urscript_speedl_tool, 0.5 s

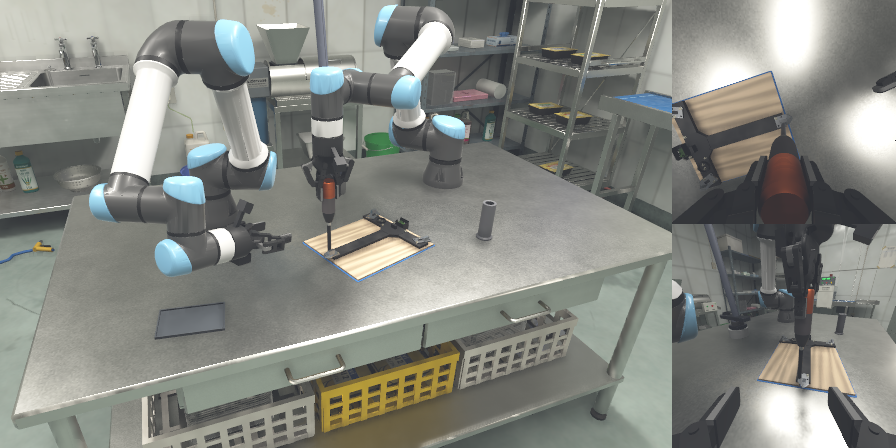R -151 562 996, 62 21 75, 77 0 -64, 85. L -19 495 1093, 1 100 -1, -94 0 -35, 35. Camera 700, 0 48 88, 100 0 0

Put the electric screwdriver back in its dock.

speedl(in_tool([0.000, 0.000, 0.000, 0.00, 0.00, 0.00]), a=5) # right
rq_move(0) # right
speedl(in_tool([-0.001, -0.001, -0.065, 0.00, 0.00, 0.00]), a=5) # left
rq_move(254) # left
